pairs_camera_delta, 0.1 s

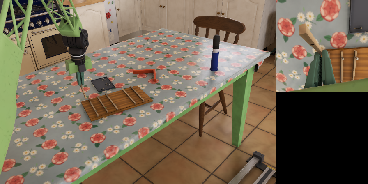R -280 -33 1204, -2 85 53, 83 -28 49, 4. Base. Camera 633, -7 -86 -50

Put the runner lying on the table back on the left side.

position x=+37 y=+8 z=-6 rotation rx=-8.4 ry=+4.7 rz=-3.9 grip=-4 | base forward=+0 left=+0 turn_left=+0.0
